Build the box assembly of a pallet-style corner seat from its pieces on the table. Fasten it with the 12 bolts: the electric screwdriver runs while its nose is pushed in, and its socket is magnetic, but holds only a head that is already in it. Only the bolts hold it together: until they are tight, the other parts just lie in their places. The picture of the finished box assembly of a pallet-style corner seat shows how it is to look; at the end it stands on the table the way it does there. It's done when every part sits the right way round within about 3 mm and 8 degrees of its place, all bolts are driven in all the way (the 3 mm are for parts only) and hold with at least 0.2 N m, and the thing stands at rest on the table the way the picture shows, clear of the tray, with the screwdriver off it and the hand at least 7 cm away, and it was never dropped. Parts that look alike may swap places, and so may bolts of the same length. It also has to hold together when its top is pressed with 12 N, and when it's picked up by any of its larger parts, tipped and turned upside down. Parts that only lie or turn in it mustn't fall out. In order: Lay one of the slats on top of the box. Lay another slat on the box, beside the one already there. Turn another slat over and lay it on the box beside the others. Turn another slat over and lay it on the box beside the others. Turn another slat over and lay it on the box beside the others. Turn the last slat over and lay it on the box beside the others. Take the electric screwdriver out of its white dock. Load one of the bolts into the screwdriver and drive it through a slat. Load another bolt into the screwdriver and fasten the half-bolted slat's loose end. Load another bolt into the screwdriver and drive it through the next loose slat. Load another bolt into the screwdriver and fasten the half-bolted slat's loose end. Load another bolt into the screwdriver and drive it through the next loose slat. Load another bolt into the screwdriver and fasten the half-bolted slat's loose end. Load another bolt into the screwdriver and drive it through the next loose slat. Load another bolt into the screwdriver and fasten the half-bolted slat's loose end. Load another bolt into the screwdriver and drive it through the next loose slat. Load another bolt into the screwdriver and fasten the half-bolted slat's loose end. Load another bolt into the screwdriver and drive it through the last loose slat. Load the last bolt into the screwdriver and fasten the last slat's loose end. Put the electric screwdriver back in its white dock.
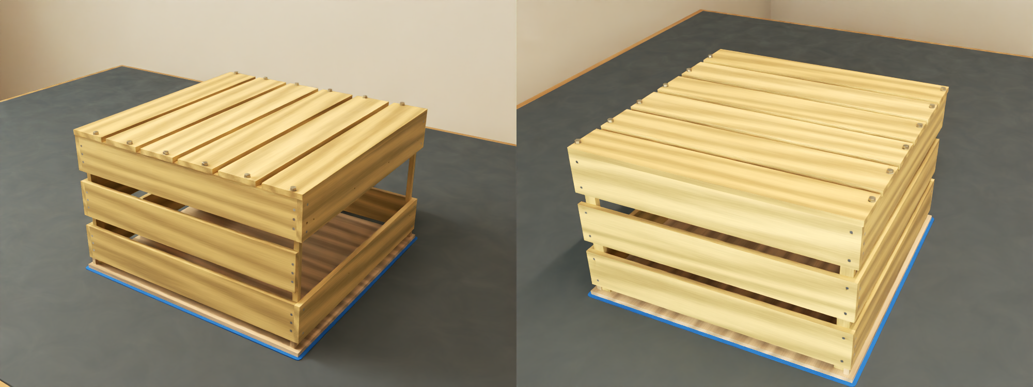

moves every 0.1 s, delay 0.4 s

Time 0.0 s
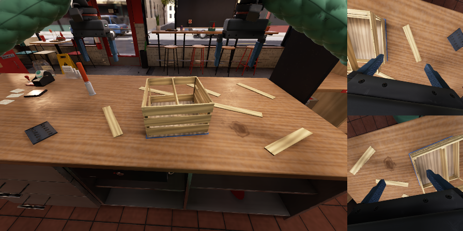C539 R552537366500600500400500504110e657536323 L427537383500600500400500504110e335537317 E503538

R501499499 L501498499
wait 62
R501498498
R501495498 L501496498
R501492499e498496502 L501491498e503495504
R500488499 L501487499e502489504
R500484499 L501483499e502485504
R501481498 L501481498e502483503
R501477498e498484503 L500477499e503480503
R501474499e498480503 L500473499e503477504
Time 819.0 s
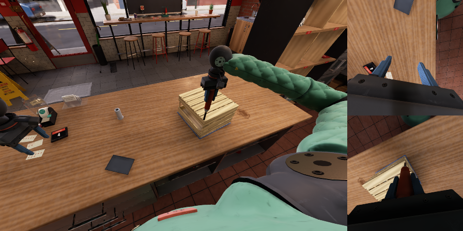C547 R546608379501600499403500477031e661583336 L357622319500600500494500400070e311584202 E479546

hold
R500502499
hold
hold
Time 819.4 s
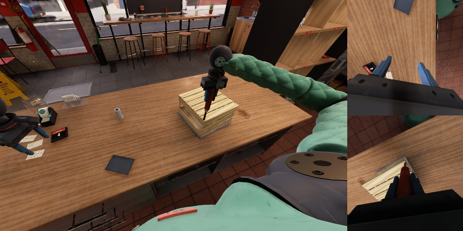C547 R546608379501600499403500477031e661583336 L357622319500600500494500400070e311584201 E479546

hold
hold
hold
R501502498
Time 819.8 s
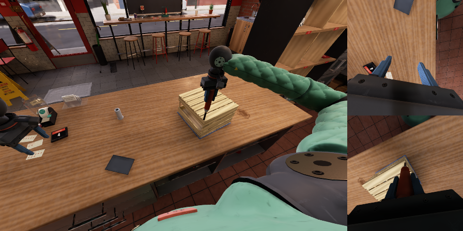C547 R546608379501600499403501477031e661583336 L357622319500600500494500400070e311584202 E479546

hold
hold
hold
hold
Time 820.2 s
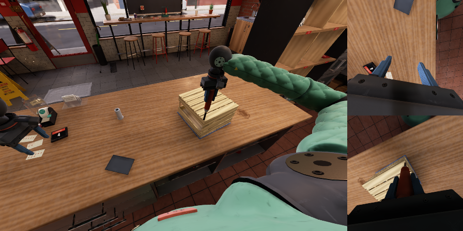C547 R546608379501600499403501477031e661583336 L357622319500600500494500400070e311584202 E479546

hold
hold
hold
R501502499
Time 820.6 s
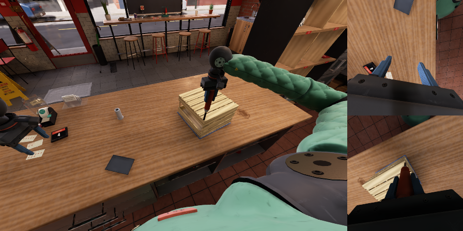C547 R546609379501600500403501477031e661583336 L357622319500600500494500400070e311584202 E479546

hold
hold
hold
hold
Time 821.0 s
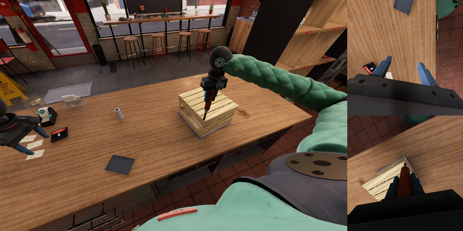C547 R546609379501600500403501477031e661583336 L357622319500600500494500400070e311584201 E479546

hold
hold
hold
R500502499
